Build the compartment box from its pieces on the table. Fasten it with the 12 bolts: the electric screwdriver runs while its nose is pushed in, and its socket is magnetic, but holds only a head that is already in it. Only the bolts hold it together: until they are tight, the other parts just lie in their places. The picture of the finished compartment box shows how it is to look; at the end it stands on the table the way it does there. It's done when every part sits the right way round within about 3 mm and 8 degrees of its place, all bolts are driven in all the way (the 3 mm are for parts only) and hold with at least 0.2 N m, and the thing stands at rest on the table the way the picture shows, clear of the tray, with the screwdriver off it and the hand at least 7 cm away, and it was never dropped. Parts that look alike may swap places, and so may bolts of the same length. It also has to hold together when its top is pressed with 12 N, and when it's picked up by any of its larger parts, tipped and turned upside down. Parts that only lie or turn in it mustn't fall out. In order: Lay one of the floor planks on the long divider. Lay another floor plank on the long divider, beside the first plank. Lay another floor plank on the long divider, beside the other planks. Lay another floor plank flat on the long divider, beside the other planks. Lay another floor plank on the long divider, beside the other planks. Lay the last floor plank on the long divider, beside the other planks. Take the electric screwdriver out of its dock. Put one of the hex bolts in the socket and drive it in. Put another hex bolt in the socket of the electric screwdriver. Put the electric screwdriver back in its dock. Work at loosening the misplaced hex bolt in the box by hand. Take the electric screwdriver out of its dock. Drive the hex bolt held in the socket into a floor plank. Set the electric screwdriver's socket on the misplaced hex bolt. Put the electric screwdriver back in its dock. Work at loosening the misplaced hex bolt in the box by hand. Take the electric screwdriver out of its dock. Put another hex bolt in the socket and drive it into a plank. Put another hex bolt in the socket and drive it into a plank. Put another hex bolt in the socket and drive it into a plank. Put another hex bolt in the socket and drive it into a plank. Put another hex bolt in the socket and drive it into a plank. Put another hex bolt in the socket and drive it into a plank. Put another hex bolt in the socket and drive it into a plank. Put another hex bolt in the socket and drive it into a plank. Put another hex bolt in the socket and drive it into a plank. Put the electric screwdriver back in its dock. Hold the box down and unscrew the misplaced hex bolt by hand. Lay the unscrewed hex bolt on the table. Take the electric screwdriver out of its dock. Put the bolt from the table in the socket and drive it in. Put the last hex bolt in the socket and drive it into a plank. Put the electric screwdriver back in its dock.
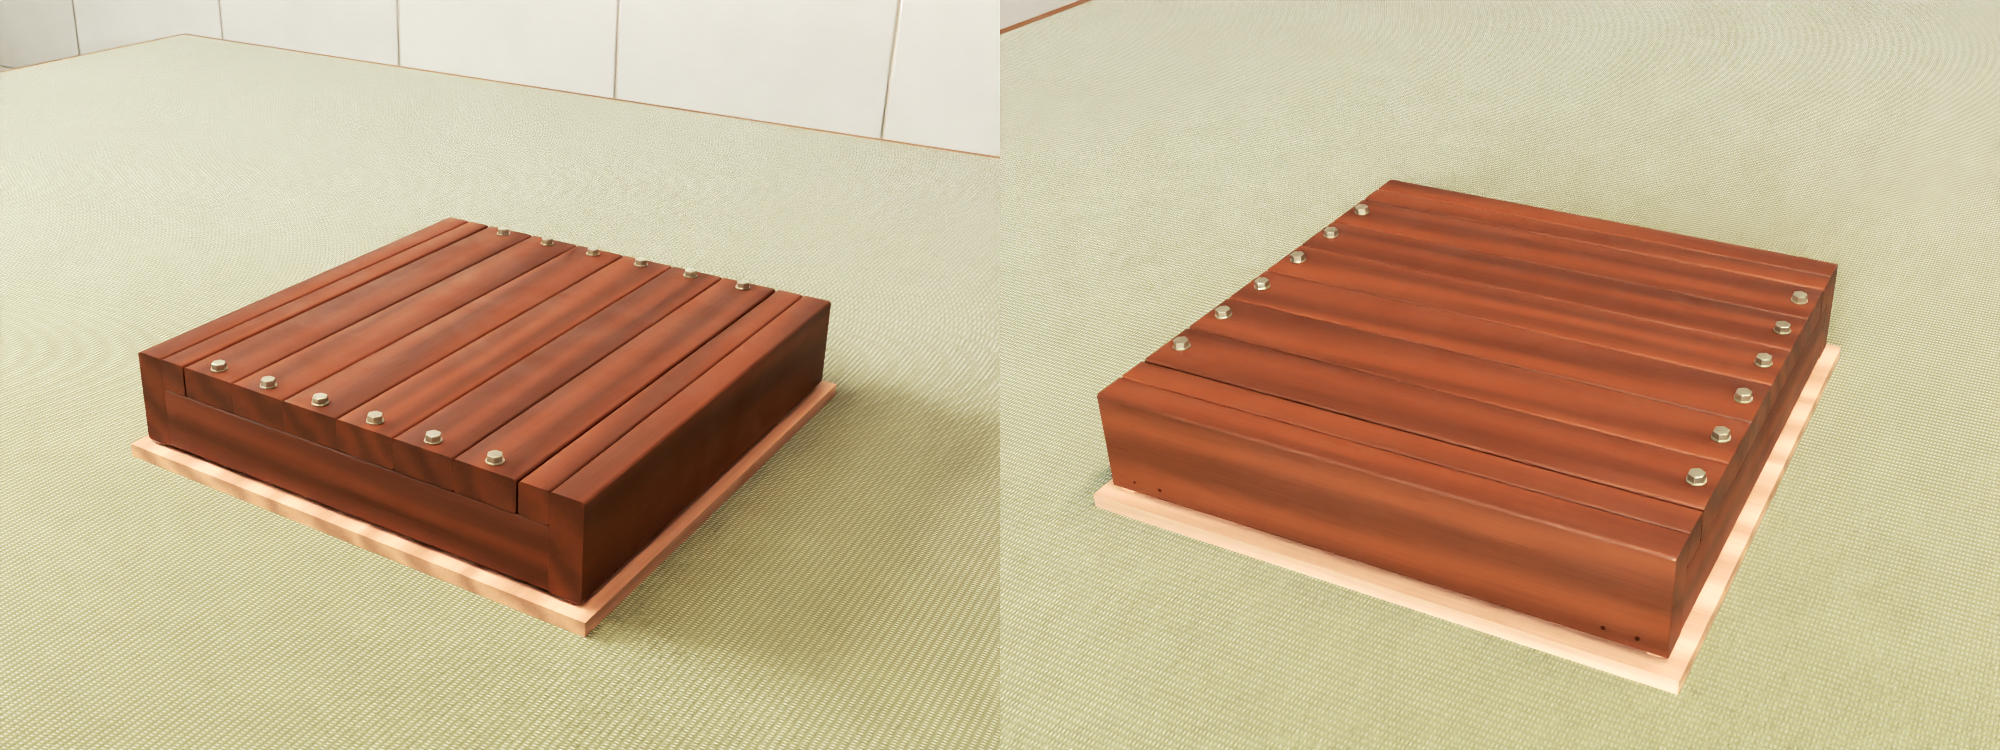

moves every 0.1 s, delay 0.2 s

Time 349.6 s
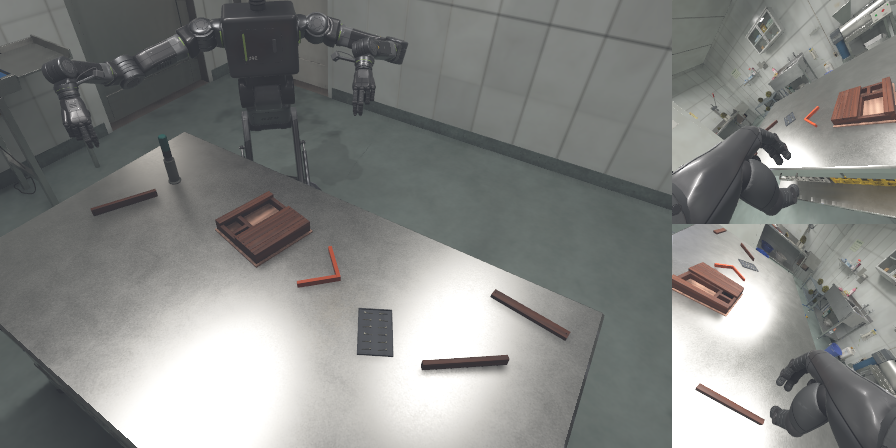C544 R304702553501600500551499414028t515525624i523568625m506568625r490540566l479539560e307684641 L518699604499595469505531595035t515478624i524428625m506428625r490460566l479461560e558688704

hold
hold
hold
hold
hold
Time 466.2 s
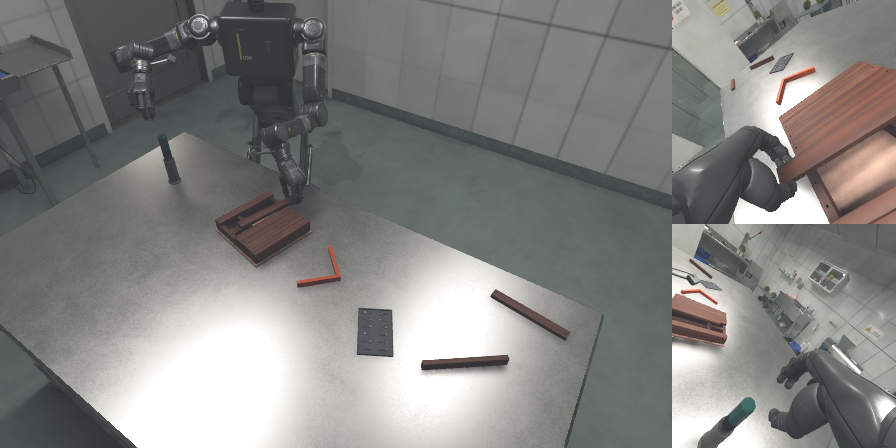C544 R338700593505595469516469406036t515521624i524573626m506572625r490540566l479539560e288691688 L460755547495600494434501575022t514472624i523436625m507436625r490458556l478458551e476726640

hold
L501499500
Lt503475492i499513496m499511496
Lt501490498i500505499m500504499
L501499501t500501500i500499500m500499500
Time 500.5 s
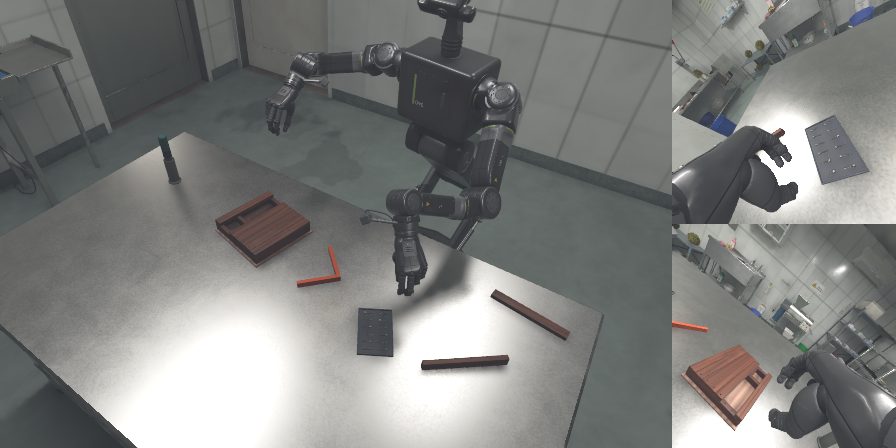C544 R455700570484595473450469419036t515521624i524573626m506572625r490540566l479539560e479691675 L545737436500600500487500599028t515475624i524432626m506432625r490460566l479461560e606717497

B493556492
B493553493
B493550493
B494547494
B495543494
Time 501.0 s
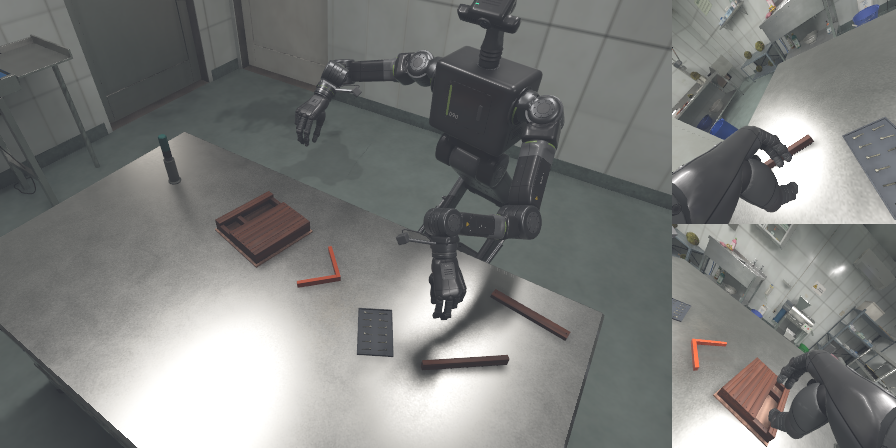C544 R479700554483595474448469421036t515521624i524573626m506572625r490540566l479539560e507691659 L566737418500600500490500599028t515475624i524432626m506432625r490460566l479461560e628717477

B495539495
B495535495
B496530496
B497526496
B497522497
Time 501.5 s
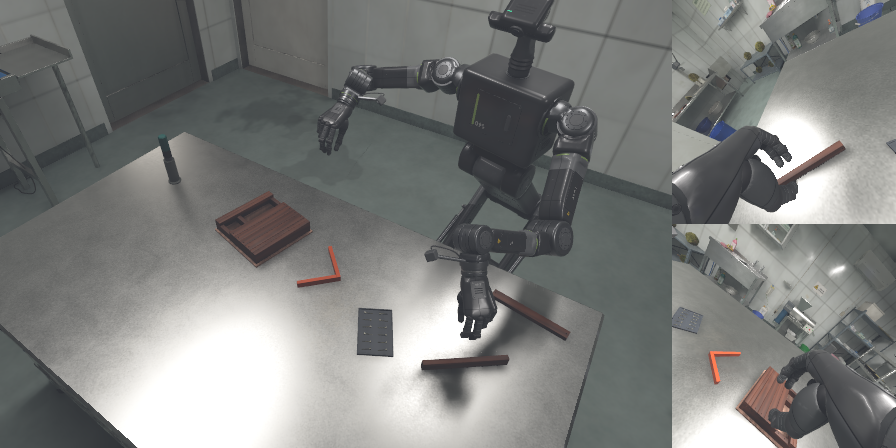C544 R496700543482595474446469422036t515521624i524573626m506572625r490540566l479539560e526691647 L580737405500600500492500600028t515475624i524432626m506432625r490460566l479461560e644717462

B497518498
B498513498
B499508499
hold
hold
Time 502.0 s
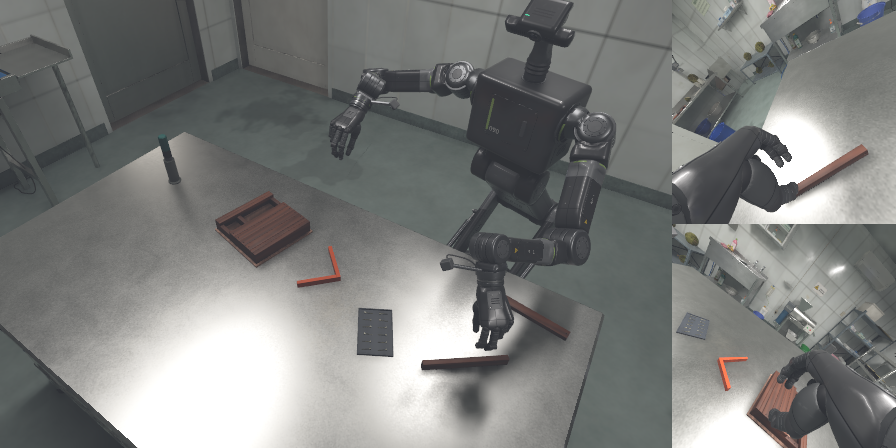C544 R504700537482595475445469422036t515521624i524573626m506572625r490540566l479539560e535691641 L587737398500600500493500600028t515475624i524432626m506432625r490460566l479461560e651717455

hold
hold
hold
hold
hold
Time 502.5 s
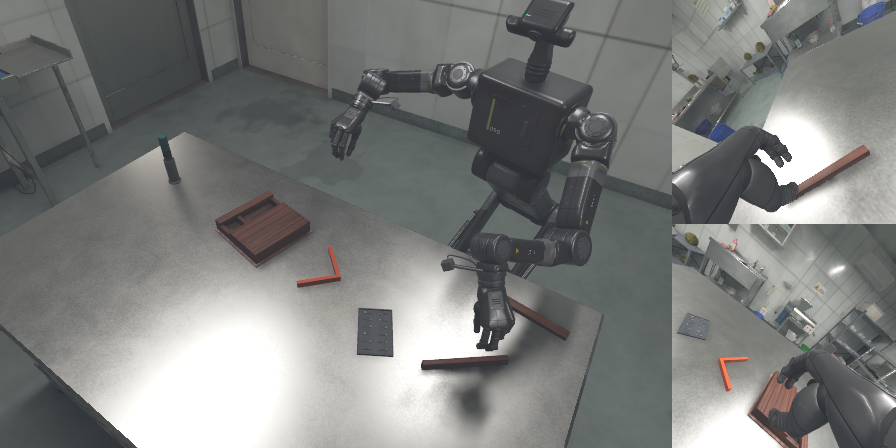C544 R505700537482595474445469422036t515521624i524573626m506572625r490540566l479539560e536691640 L587737398500600500493500600028t515475624i524432626m506432625r490460566l479461560e652717455

hold
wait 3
L501500500
L501508499
L501518499
L501527499500501500500
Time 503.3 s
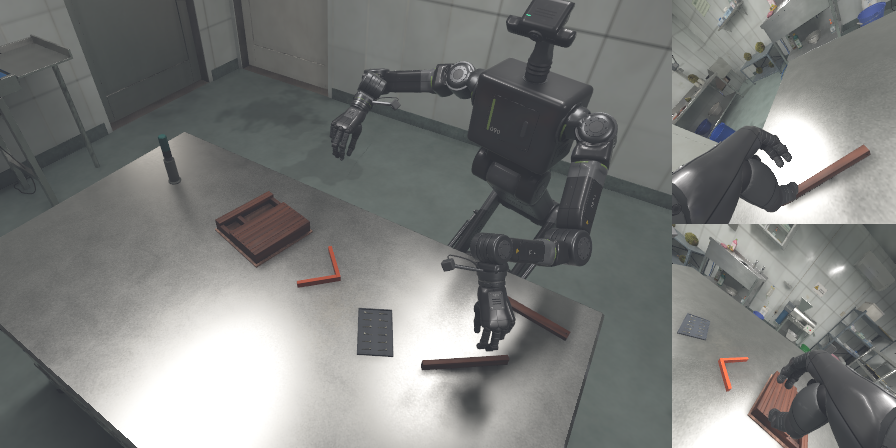C544 R505700537482595474445469422036t515521624i524573626m506572625r490540566l479539560e536691640 L587737398500600500493500600028t515475624i524432626m506432625r490460566l479461560e652717455

L501531499
L501528498
L501520498
L501511499
hold
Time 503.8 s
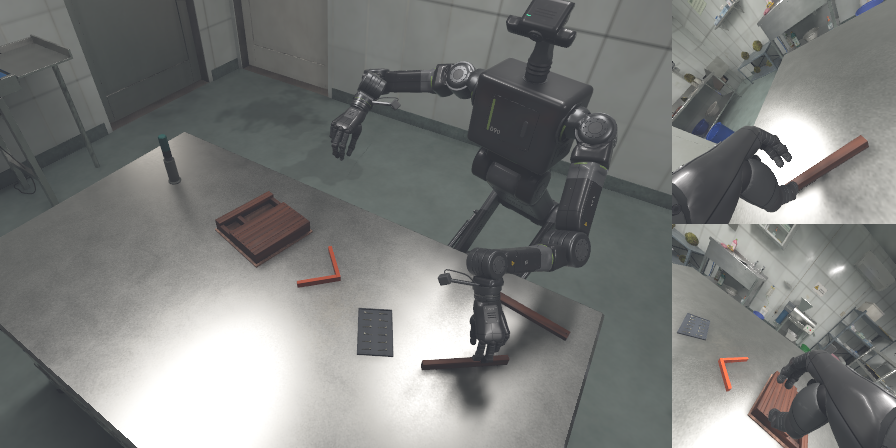C544 R505700537482595474445469422036t515521624i524573626m506572625r490540566l479539560e536691640 L587750397501600500494500600028t515475624i524432626m506432625r490460566l479461560e653721457

hold
hold
hold
hold
hold
hold
hold
hold
hold
hold
hold
L501499500
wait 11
L501500500
L502505500
L502510501500501500500
L503514501
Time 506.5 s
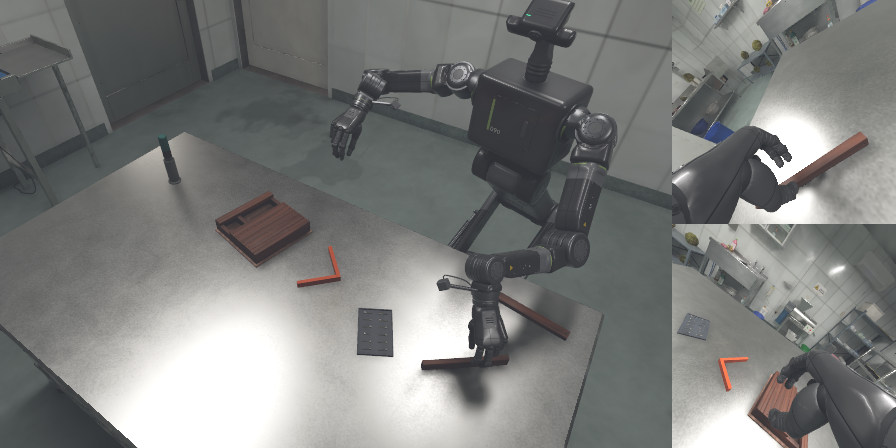C544 R505700537482595474445469422036t515521624i524573626m506572625r490540566l479539560e536691640 L587753397500600500494500600028t515475624i524432626m506432625r490460566l479461560e653722458

L502515501
L502513501
L501510500
L501507500
L501504500
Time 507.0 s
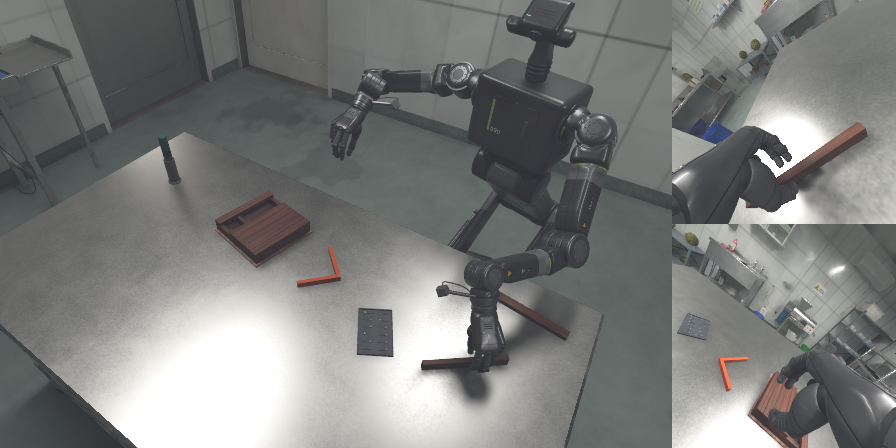C544 R505700537482595474445469422036t515521624i524573626m506572625r490540566l479539560e536691640 L587760397501600500495500600028t515475624i524432626m506432625r490460566l479461560e654724460

hold
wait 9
Lt500498500i500502500m500502500
Lt500495500i500506500m500505500
Lt500495500m500505500
Lt500495500i500506500m500505500
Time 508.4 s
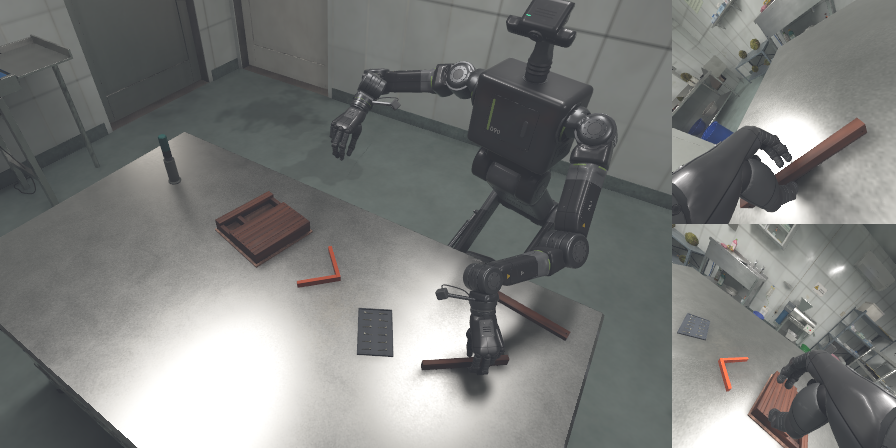C544 R505700537482595474445469422036t515521624i524573626m506572625r490540566l479539560e536691640 L587762397500600500495500600027t515474624i524432626m506432625r490460566l479461560e654725460

Lt500496500i500506500m500505500
Lt500496500i500506500m500505500
Lt500495500i500506500m500506500
Lt500500499i500501500m500506500
Lt500494498i499504498m500503498
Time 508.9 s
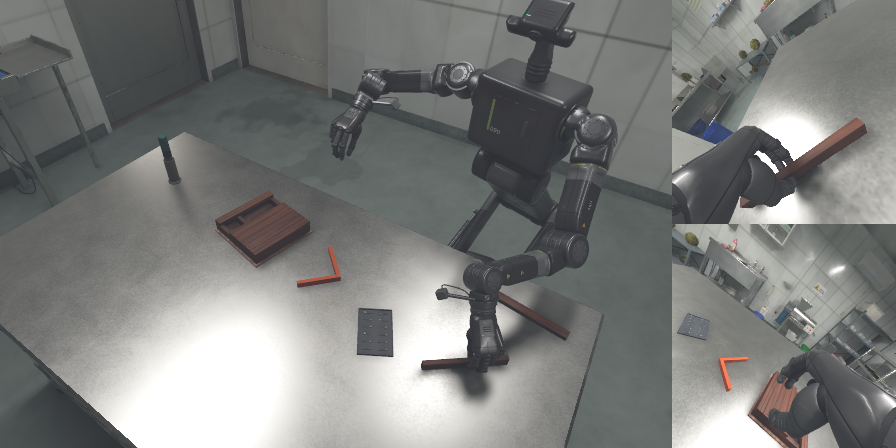C544 R505700537482595474445469422036t515521624i524573626m506572625r490540566l479539560e536691640 L587762397500600500495500600012t515468625i524441626m506441626r490460566l479461560e654725460

Lt501486496i498507497m499505497r500500497l500500498
Lt502478493i498509497m499506496
Li498509497m499507496r500500497l501500497
Li498510496m500508496r500500497
Lr500500497l501499497
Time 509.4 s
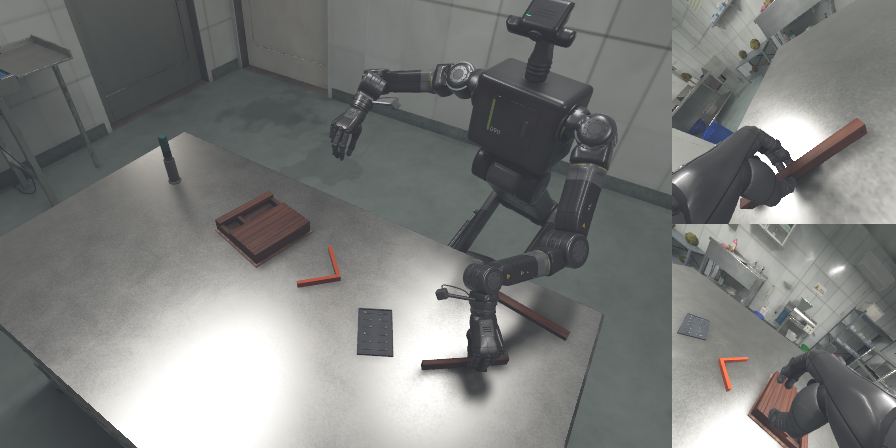C544 R505700537482595474445469422036t515521624i524573626m506572625r490540566l479539560e536691640 L587762397500600500495500600009t515467624i523443626m506443625r490460564l479461558e654725460

Lt502481493r500500497
Lr500500497l500500498
Ll500500498
Lr500499497l500500498
hold
Ll500499499
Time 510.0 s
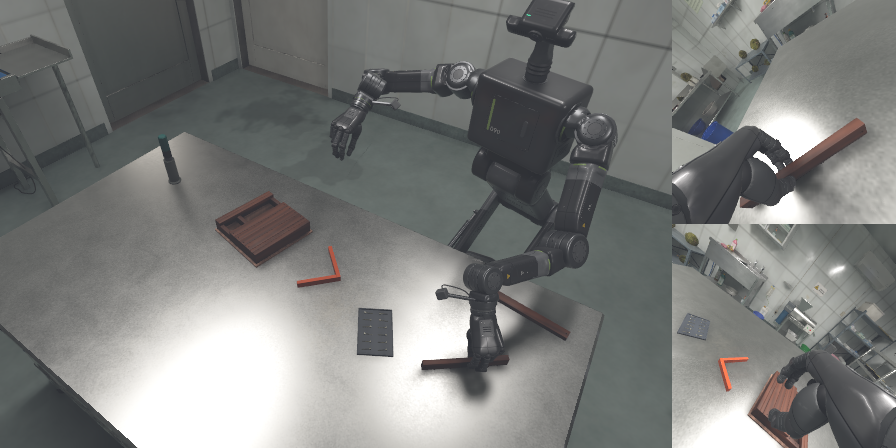C544 R505700537482595474445469422036t515521624i524573626m506572625r490540566l479539560e536691640 L587762397500600500495500600009t515466624i523443626m507443625r490460559l479460553e654725460

Lr499499499
Ll500499499
Lr500499499
Lr500499499l500499499
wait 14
R501499497500500499500t500496500i500503500m500504500 L501497500
R502500488501501495500i500504500 L501491500
R503501478502503490500 L500484500
R504501468503504487500 L500475500
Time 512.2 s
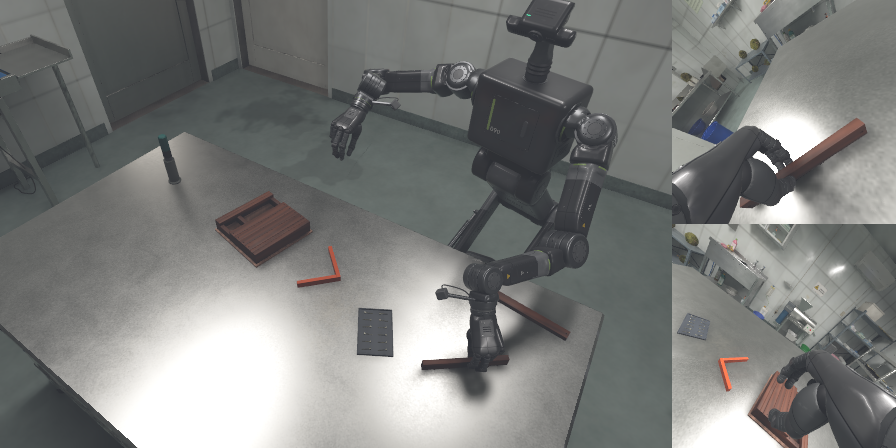C544 R505700537483595474445469422038t515521625i524573626m506573625r490540566l479539560e536691640 L587762397500600500495500600009t515466624i523443626m507443625r490457556l478458551e654725460

R504501462504504485500 L499469502499501501500
R505502459505504483500 L497465506497503501500e502493493
R506503459505505483500 L494467510495506501500
R506503459504505483500 L491471515492509501500
R504503459504505483500 L488476519490511501500
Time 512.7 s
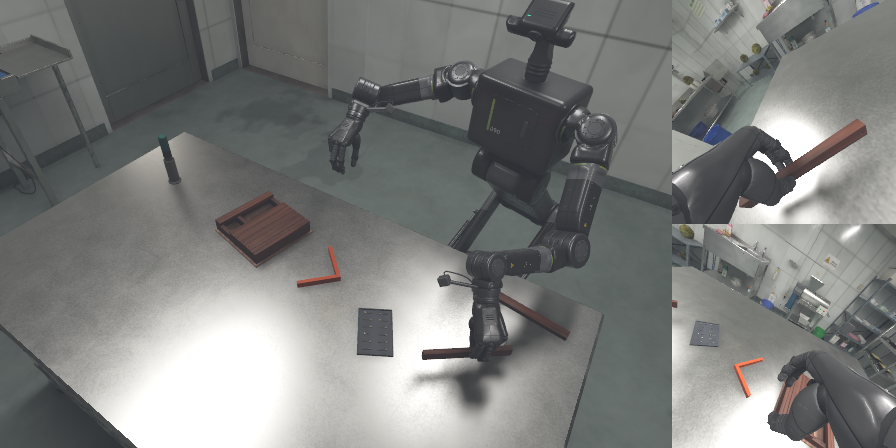C544 R507702521505598481435488425044t515518624i524577626m506576625r490540566l479539560e528697615 L586750398499600498497502600009t515466624i523443626m507443625r490457556l478458551e654722458

R503503459504505482500 L485481522489513501500
R504503459504505482500 L483484522488514502500i499510497
R505502459504505482500 L482485523488515502500
R505502460504505483500 L483486524488515502500m499509495
R506504460504505483500 L483485524487515502500
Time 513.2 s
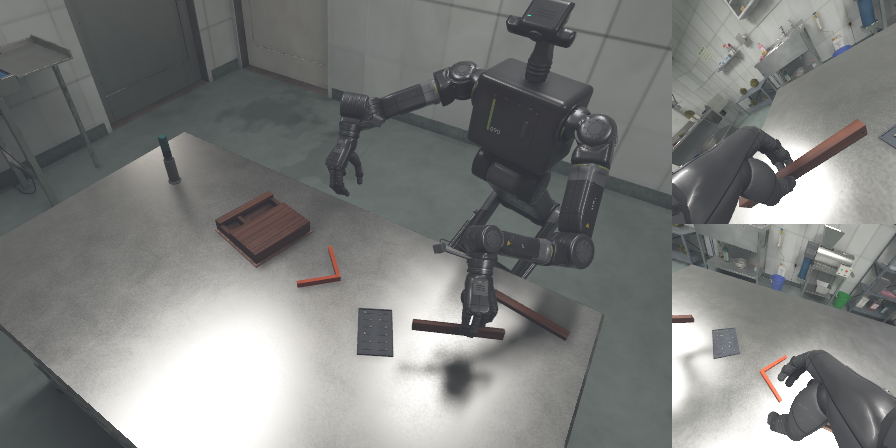C544 R510704499535593487430517431044t515518624i524577626m506576625r490540566l479539560e527695587 L579738407495598481516520597009t515466624i523443626m507442625r490457556l478458551e657724458

R507506462504505485500 L483484523487515502500
R509509467503504487500 L483484523488515502500m499509496e506500498
R511511474503503489500 L484485523488515502500
R512513482502502492500 L483485523487515502500
R511511489501502496500 L483485523487515502500t502482494
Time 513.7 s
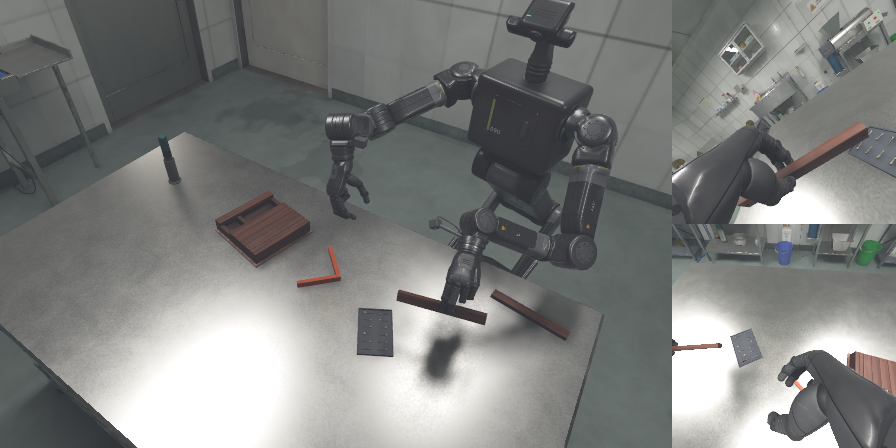C544 R514707479560580491433543439044t515518624i524577626m506576625r490540566l479539560e532689564 L569730418485591462540541582009t515466624i524443626m506443625r490457556l478458551e660725459

R509510496 L484484523488515502500i498510496
R507507500 L485484523488515502500
L485485524487515502500e504496495
L484486523487515502500
L484486523487515502500
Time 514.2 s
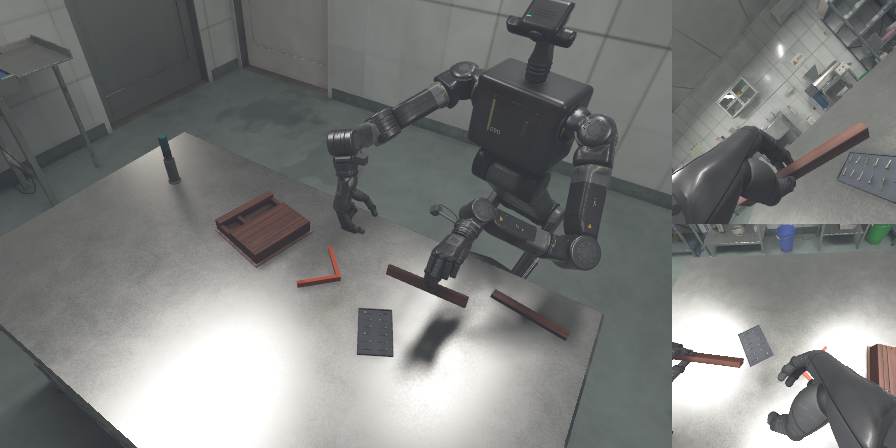C544 R520713474566575491436549442044t515518624i524577626m506576625r490540566l479539560e535691559 L559722429470580448557558558009t515466624i524443626m506443625r490457556l478458551e662725458

L484486523488515502500
R501499501 L485485522488515502500
L485485521488515502500
L485486521487515502500t503481493
L485487521488514502500e498492493
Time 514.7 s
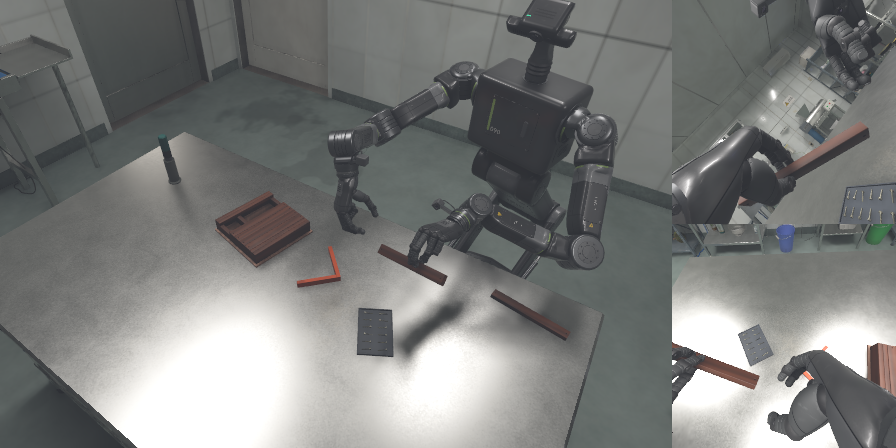C544 R520713474565575491435549442044t515518624i524577626m506576625r490540566l479539560e535691560 L551716439455568442566569529008t515466624i524443626m506443625r490457556l478458551e662723456

L487487518489513502500
L489489515491511502500
L492492511494508501500
L495493507496505501500
L498496504
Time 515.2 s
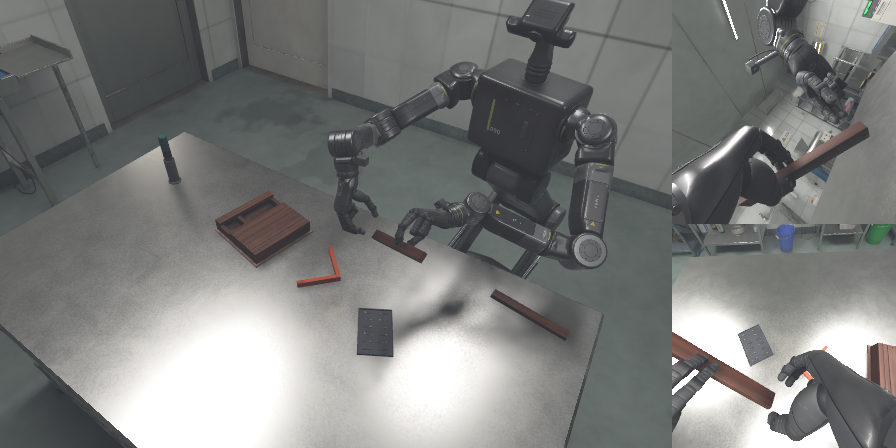C544 R520713474565575491435549442044t515518624i524577626m506576625r490540566l479539560e535691560 L542708450438553442567574495008t515466624i524443626m506443625r490457556l478458551e661720453

hold
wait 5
Lm500508496
hold
hold
hold
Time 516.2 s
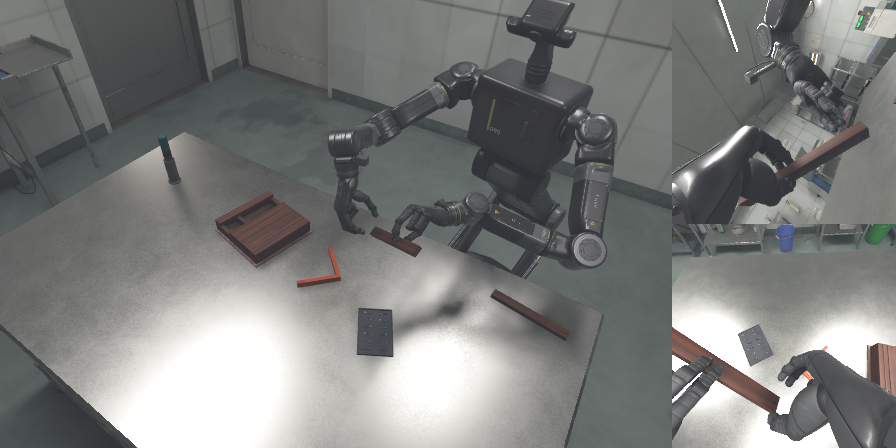C544 R520713474565575491435549442044t515518624i524577626m506576625r490540566l479539560e535691560 L540707451435550443566574489008t515466624i524443626m506443625r490457556l478458551e661719453

hold
hold
Li497510496
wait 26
Lt503482494
hold
hold
hold
hold
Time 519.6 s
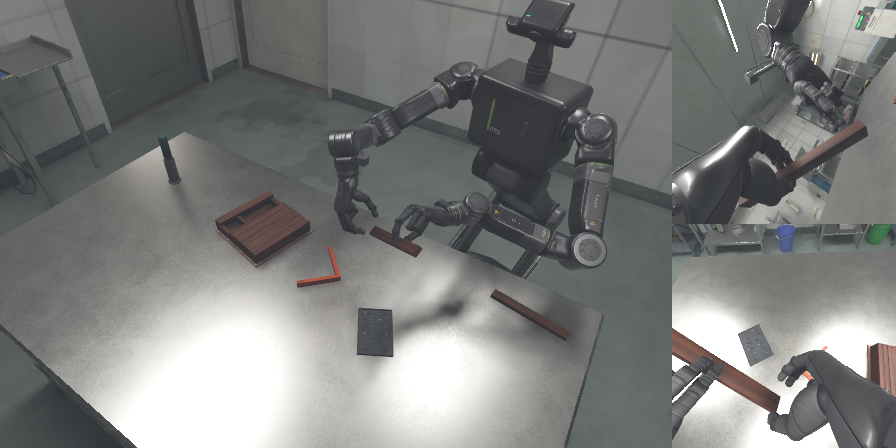C544 R520713474565575491435549442044t515518624i524577626m506576625r490540566l479539560e535691560 L540707451435550443566574490009t515466624i523443626m506443625r490457556l478458551e661719453

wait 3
R501500501499500499500
R504506500
R507512500498499498500
R510515500498499497500
R510515500498499497500
R510512500
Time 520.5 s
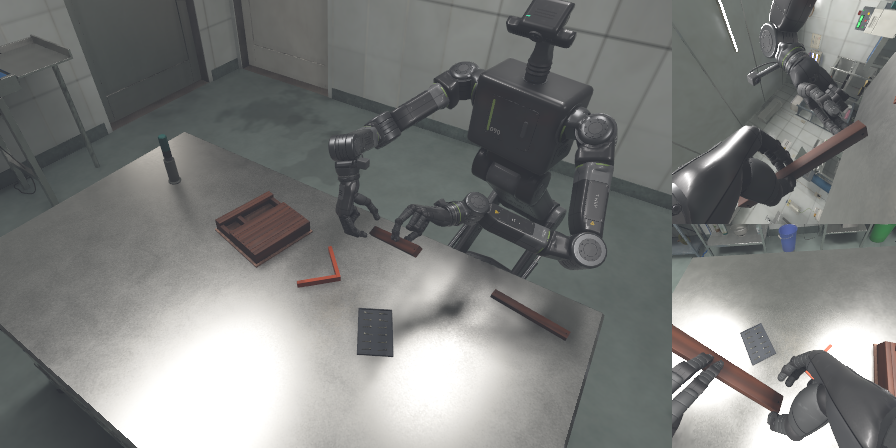C544 R522717474567573490437550440044t515518624i524577626m506576625r490540566l479539560e536694560 L540707451435550443566574490009t515466624i523443626m506443625r490457556l478458551e661719453

R509509499499499499500
R507505499
R505502500
R502501501
hold
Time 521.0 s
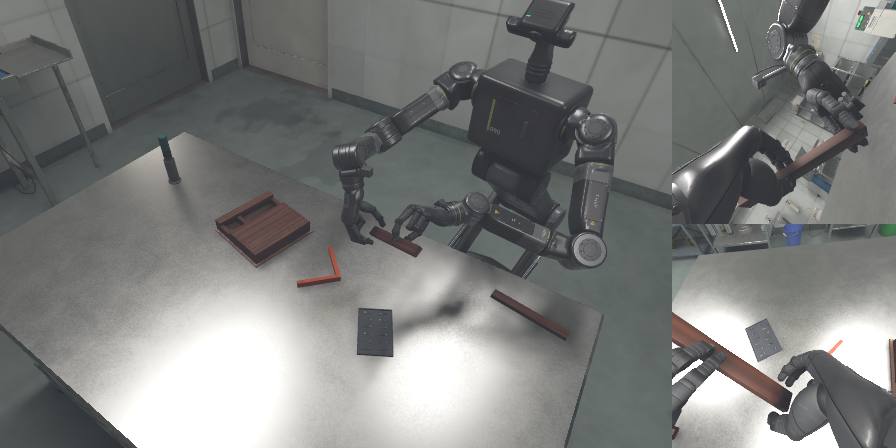C544 R526722473569571490439550438044t515518624i524577626m506576625r490540566l479539560e537699562 L540707451435550443566574490009t515466624i523443626m506443625r490457556l478458551e661719453

hold
Lt502482494
hold
hold
Lm500508497
hold
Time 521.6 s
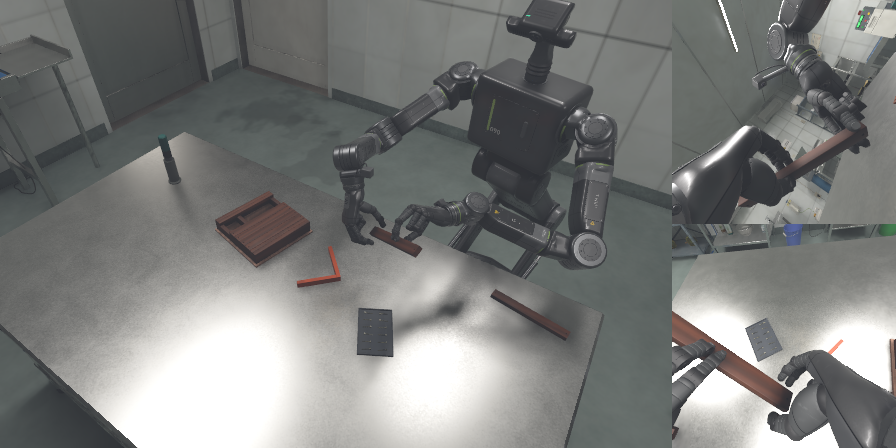C544 R526722473569571490439550438044t515518624i524577626m506576625r490540566l479539560e537700562 L540707451435550443566574490009t515466624i523443626m506443625r490457556l478458551e661719453

hold
Lm499508496
hold
hold
hold
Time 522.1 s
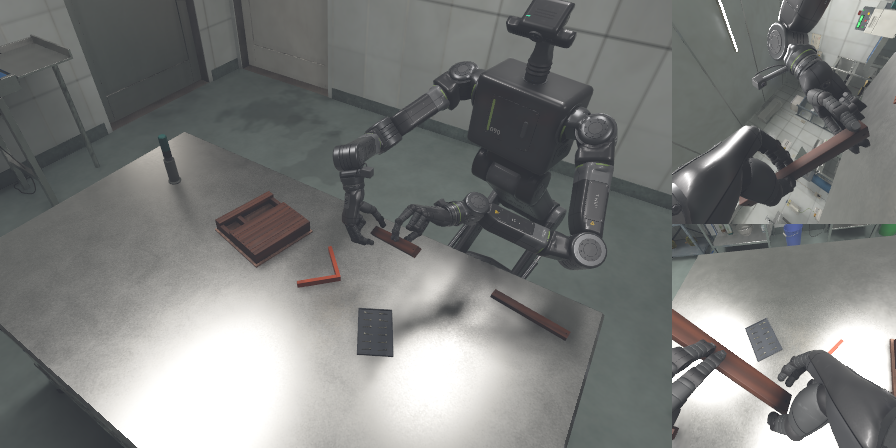C544 R526722473569571490439550438044t515518624i524577626m506576625r490540566l479539560e537700562 L540707451435550443566574490009t515466624i523443626m507443625r490457556l478458551e661719453

hold
Li499510496
hold
hold
hold
R501498501
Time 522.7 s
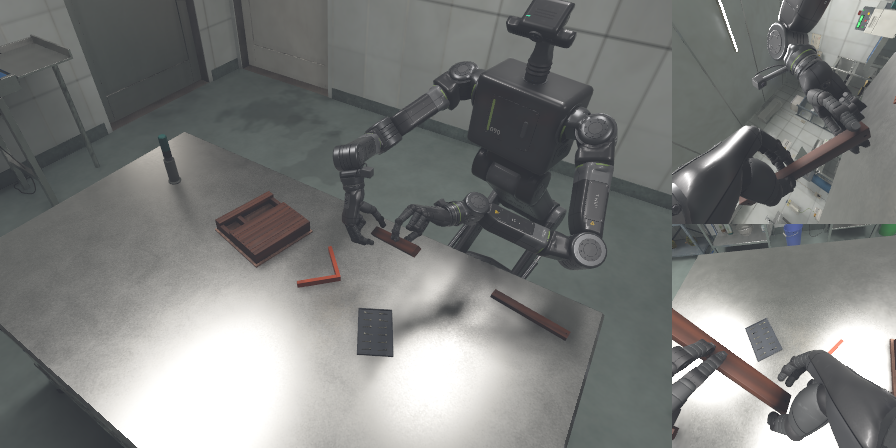C544 R526722473569571490439550438044t515518624i524577626m506576625r490540566l479539560e537700562 L540707451435550443566574490008t515466624i524444625m506443625r490457556l478458551e661719453

R501497501 Lt503481493
R500497502t500506500i500494500m500495500
hold
R501498501t500506500i500494500m500496500
Rt500505500i500494500m500496500
Rt500504500i500494500m500496500
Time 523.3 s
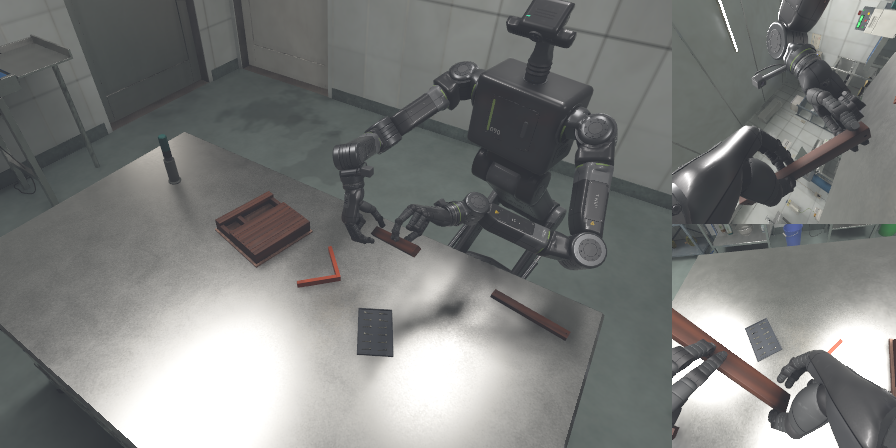C544 R526722473569571490439550439038t515520625i524573626m506573625r490540566l479539560e537699562 L540707451435550443566574490008t515466624i524444625m506443625r490457556l478458551e661719453

Rt500504500i500494500m500496500
Rt500500499i500499500m500496501
Rm500496500
Rm500495500
Rt500504499i499496499m500498499
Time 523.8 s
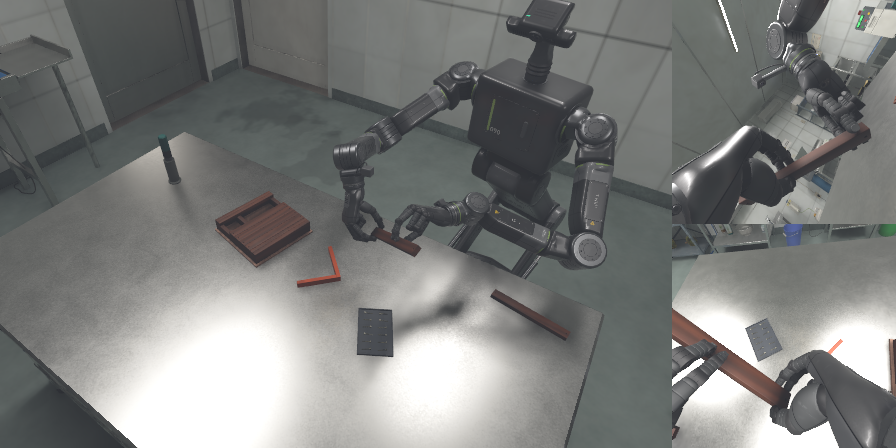C544 R526722473569571490439550439026t515526625i524566626m506567625r490540566l479539560e537699562 L540707451435550443566574490008t515466624i524444625m506443625r490457556l478458551e661719453

Rt501517496i499490497m500494497r500501498l500501498
Rt503528492i498486496m499489495r500500497l501500497
Rt503531489i498485495m499487494r500500497l501501497
Ri498484495m499486494r500500497l501501497 Lt504481493
Rr500500497
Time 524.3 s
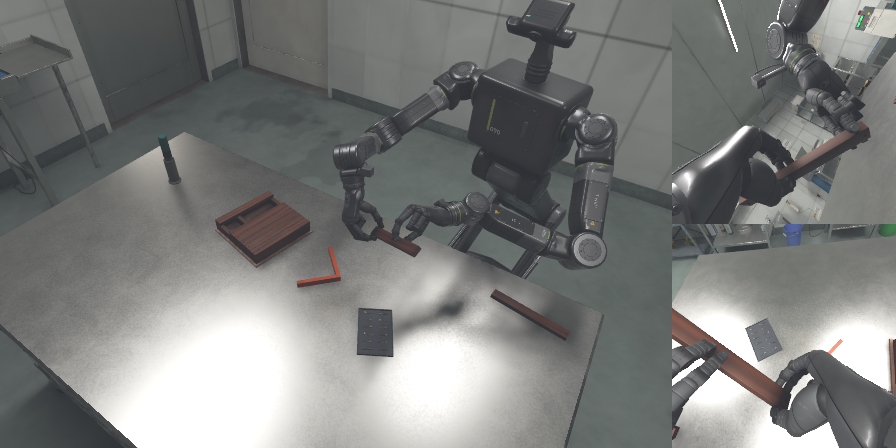C544 R526722473569571490439550438023t515526624i524564625m506564625r490541565l479539558e537699562 L540707451435550443566574490008t515466624i524444625m506443625r490457556l478458551e661719453

Rr500500497l500500498
Rr500500497l500500498
Rl500500498
Ri497483494r500501497l500500498
Rl500501498
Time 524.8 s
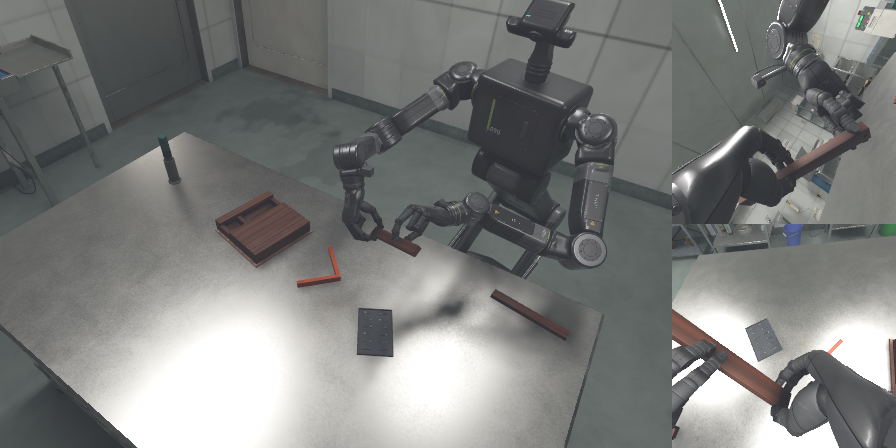C544 R526722473569571490439550439022t515527624i524564626m506564625r490540560l479540554e537699562 L540707451435550443566574490008t515466624i524444625m506443625r490457556l478458551e661719453

hold
Rr499501499
Rl500501499
Rr500502499
Lt504481494
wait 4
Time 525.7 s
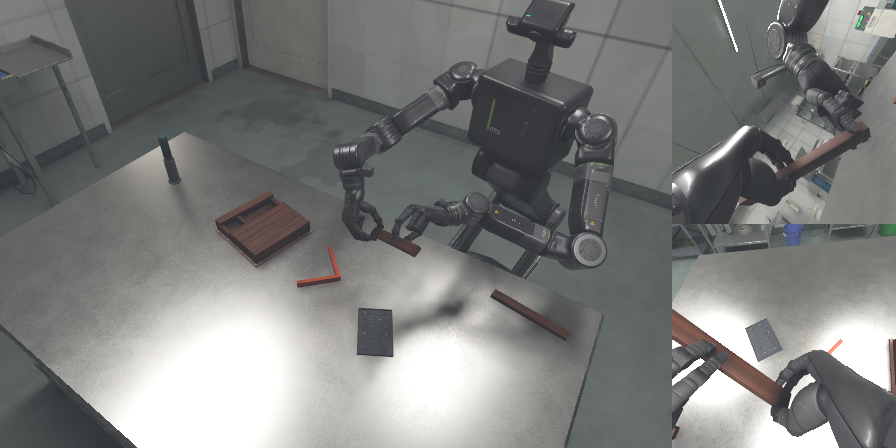C544 R526722473569571489439550439022t515527624i524564626m506564625r490543556l479542550e537699562 L540707451435550443567574490009t515466624i524444625m506443625r490457556l478458551e661719453

Rt504530489
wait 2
Lt503483494i497509497m499507497
Lt501492498i499504499m500503499
Lt500501500i501500500m501500500
Li501499500m500499500
Lt500501500i500498500m500498500
Lt500501500i500498500m500498500
Lt500503500i500496500m500496500
Lt500509500i500490500m500491500r500500503l500502504
Lt500513499i499488500m500489500r500501503l500501503
Lt500508500r500502507l501502506
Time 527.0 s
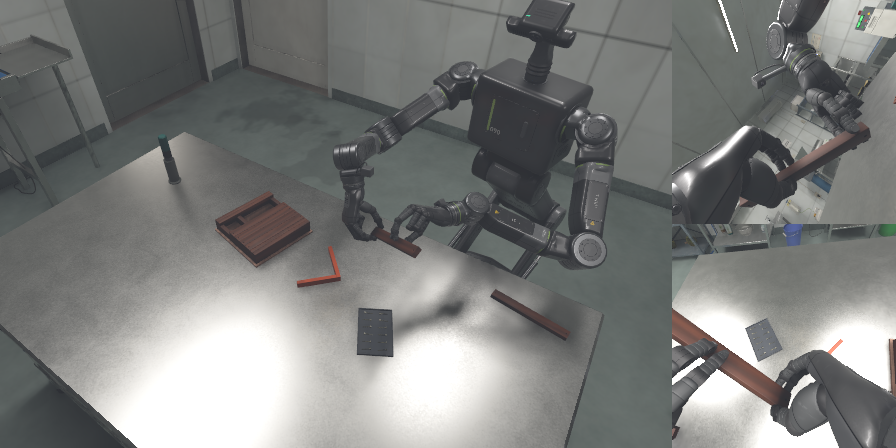C544 R526722473569571490439550439022t515527624i524564626m506564625r490543556l479542550e537699562 L540707451435550443566574490018t515471625i525439626m507438626r490457556l478458551e661719453

Rm500487495 Lt500502500r500501503l500500503
Lr500500502l500500503
Lt500498500r500500502l500500502
L505495504
L510491508r500500502
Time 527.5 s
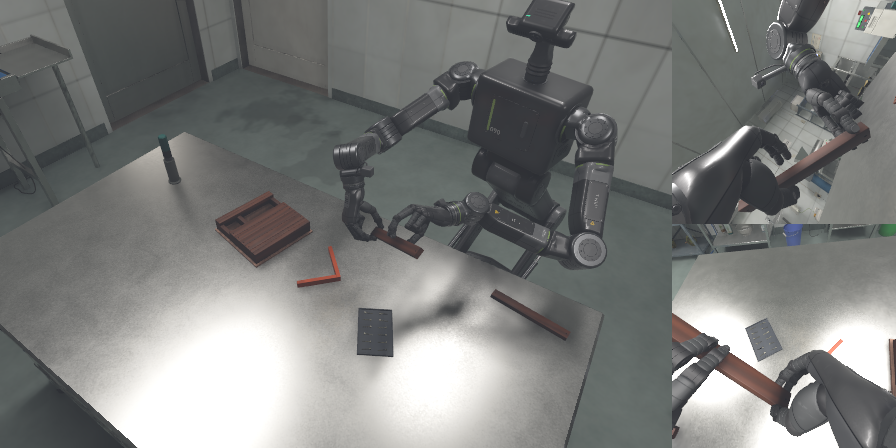C544 R526722473569571490439550439022t515527624i524564626m507564625r490543556l479542550e537699562 L540707451435550443566574490037t515480625i524428626m507428626r490459562l478460557e661719453

R499498501 L517488509501500499500r500500502l500500501
R498496502 L521488507502499498500
R495495504500502501500 L526488502504498497500
R492496508501504501500 L530490496507498496500r500501501l501501501e520487488
R487497515502506502500 L536491489510497495500
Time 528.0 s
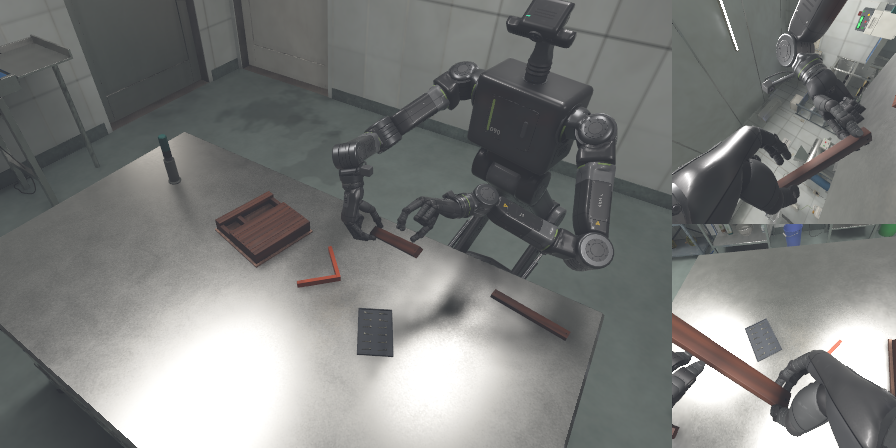C544 R525721473569571490439550439022t515527624i524564626m507564625r490543556l479542550e537699562 L547703455436552444568573492036t515479625i524428626m507428626r490459565l478460559e664718451

R484499520503509504500 L539492482512496494500
R479502526505512505500e490501523 L541495478513495492500e534476484
R476505531506514506500 L541496476514495492500
R473507534506515506500 L541497475514495492500
R472508535506516506500 L540498474514496491500
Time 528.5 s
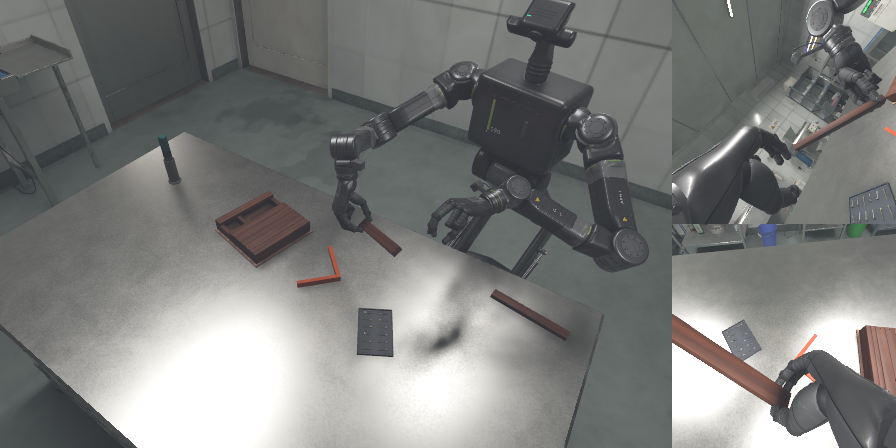C544 R516722482562576484427549452022t515527624i524564626m507564625r490543556l479542550e534699569 L567700447446569452575566510036t515479625i524428626m507428626r490460566l479461560e678709444

R472507535506517506500 L541497474514496491500
R472507535506517507500 L541497475514495492500
R472506535506516507500 L540496477514495492500
R472505535506516506500 L538496477514495492500
R473504535506516506500 L534496478513496492500
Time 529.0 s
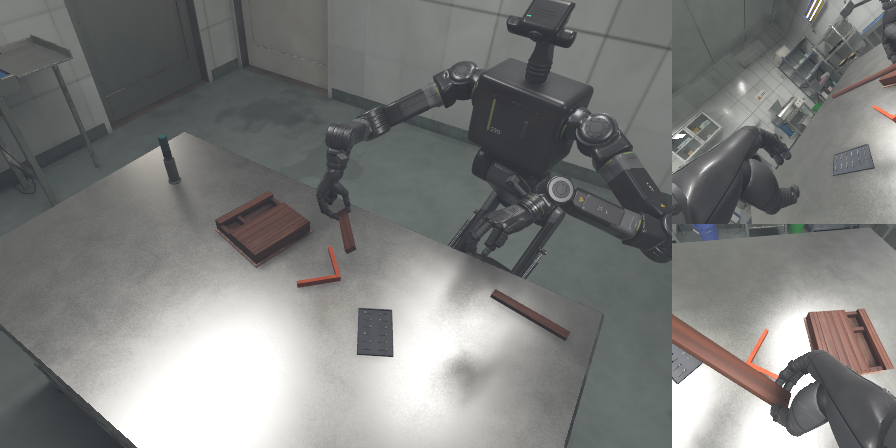C544 R501726500547585476412543481022t515527624i524564626m507564625r490543556l479542550e530701583 L588700434460586468581549531036t515479625i524428626m507428626r490460566l479461560e699695441

R474505534507516507500 L530498481511497494500
R474505533507516507500 L523498485508497495500
R474506531506516507500e497496514 L516499491506498496500
R473506532506517507500 L509499497
R473506532506517507500
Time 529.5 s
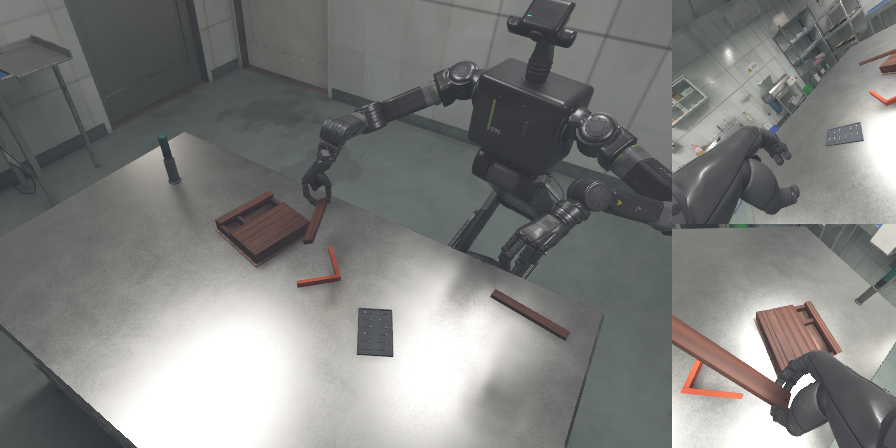C544 R487729517529592475406533512022t515527624i524564626m507564625r490543556l479542550e528701592 L604700424472594483583533544036t515479625i524428626m507428626r490460566l479461560e714683444

R473506533506516506500 L501499501
R473507533506516506500
R473507534507517507500
R473507533507517507500
R473506533506516507500
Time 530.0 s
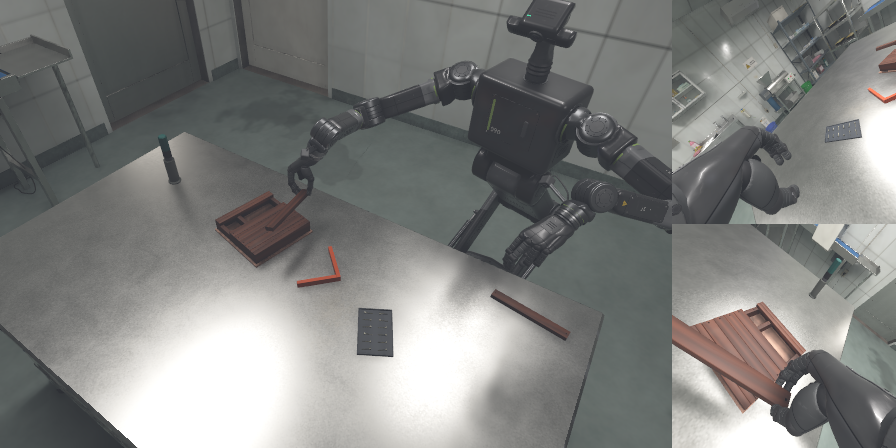C544 R472733533511597480411519542022t515527624i524564626m507564625r490543556l479542550e527699597 L605700424473595485584531545036t515479625i524428626m507428626r490460566l479461560e715682444

R474506532506515507500t504530489
R478508529505514506500e499496500
R482510523504512505500
R487513517503509504500
R492517511502506503500
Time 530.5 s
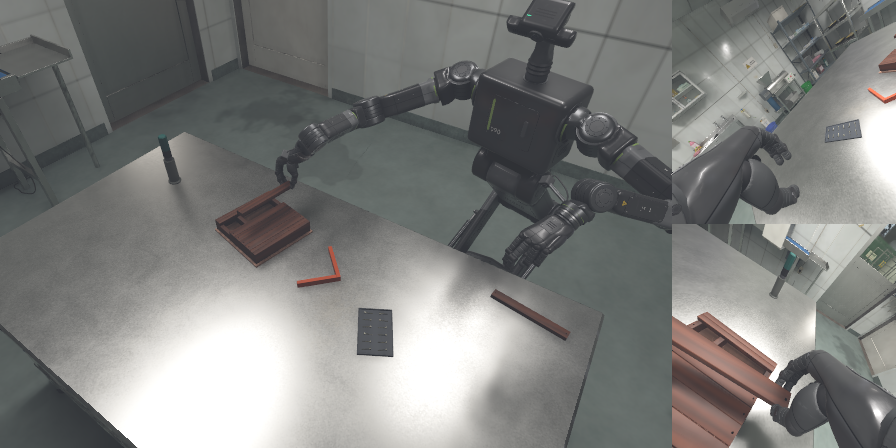C544 R458738549496599489425504566022t515527624i524564626m507564625r490543556l479542550e527699598 L605700424473595485584531545036t515479625i524428626m507428626r490460566l479461560e715682444

R496518507502503502500
R499518503
R501513501
R501508500i497482493
R501504500
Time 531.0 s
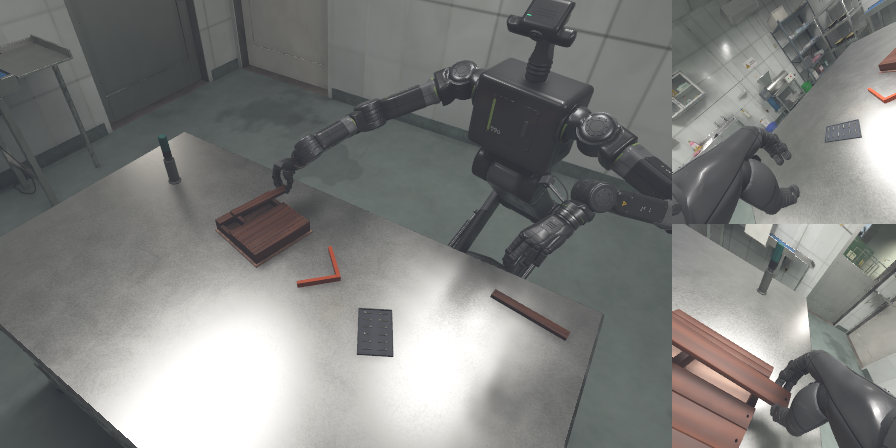C544 R454746553492599493430499572022t515527624i524564626m507564625r490543556l479542550e528701596 L605700424473595485584531545036t515479625i524428626m507428626r490460566l479461560e715682444

hold
hold
Rt505530489
hold
hold
hold
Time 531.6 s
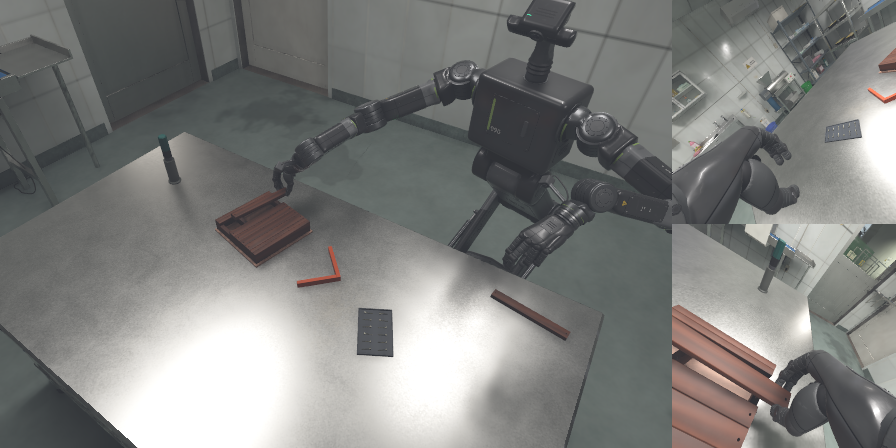C544 R454749553492599493430499572022t515527624i524564625m507564625r490543556l479542550e528702596 L605700424473595485584531545036t515479625i524428626m507428626r490460566l479461560e715681444

hold
hold
hold
hold
hold
Rt504530488
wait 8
Rt503530489
hold
hold
hold
